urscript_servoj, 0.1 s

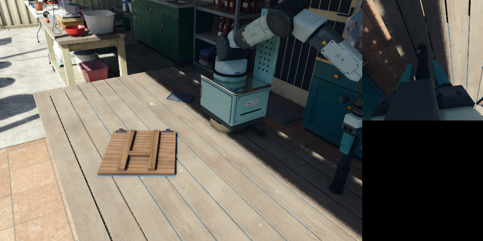R joints -78 56 29 75 -29 56 28, -42 562 186, 0 0 -100, 99 -11 0, 50. Camera 830 963 729, -43 -75 -49, -87 50 0
servoj([-1.3545, 0.9696, 0.5103, 1.3114, -0.4992, 0.9832, 0.4920])
rq_move(119)

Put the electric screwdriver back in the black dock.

servoj([-1.3480, 0.9291, 0.5243, 1.3013, -0.4803, 1.0309, 0.4798])
